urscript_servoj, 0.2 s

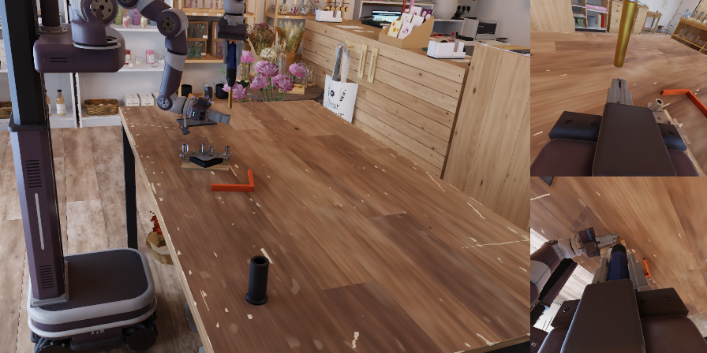R joints -15 32 22 78 1 47 -46, 506 -63 1092, 1 2 -100, 87 -50 0, 34. L joints -31 87 20 84 0 -91 0, 493 -67 883, 85 -50 -19, -51 -86 0, 3. Torso joints 847. Base. Camera -26 -1707 1426, 35 84 -40, 93 -36 7
servoj([-0.2690, 0.5542, 0.3874, 1.3570, 0.0215, 0.8241, -0.7952]) # right
rq_move(163) # right
servoj([-0.5395, 1.5151, 0.3555, 1.4670, 0.0003, -1.5807, 0.0044]) # left
rq_move(248) # left
set_torso([0.847])
set_base([0.000, 0.000, 0.0000])

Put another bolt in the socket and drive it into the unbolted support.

servoj([-0.2557, 0.5550, 0.4065, 1.3731, 0.0256, 0.7882, -0.8126]) # right
rq_move(190) # right
servoj([-0.5401, 1.5158, 0.3556, 1.4665, 0.0013, -1.5818, 0.0045]) # left
rq_move(255) # left
